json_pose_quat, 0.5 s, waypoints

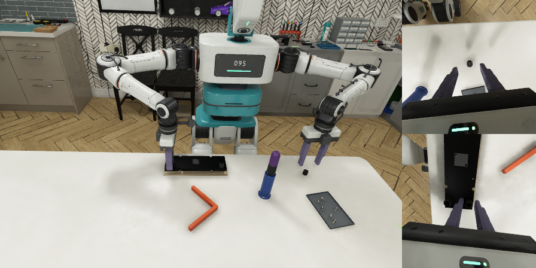R 378 -280 52, 0 0 -100, 100 -5 0, 31. L 385 291 73, 0 0 -100, -9 100 0, 62. Base. Camera 1098 -203 718, -81 5 -58, 3 100 4
{"right": {"position": [0.378, -0.280, 0.052], "rotation": [0.001, 0.725, 0.689, 0.000], "gripper": 0.031}, "left": {"position": [0.385, 0.291, 0.073], "rotation": [0.002, -0.044, 0.999, 0.002], "gripper": 0.062}, "base": [0.000, 0.000, 0.000]}

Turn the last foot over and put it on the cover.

{"right": {"position": [0.379, -0.280, 0.052]}, "left": {"position": [0.384, 0.292, 0.026], "rotation": [0.001, -0.044, 0.999, 0.002], "gripper": 0.036}}
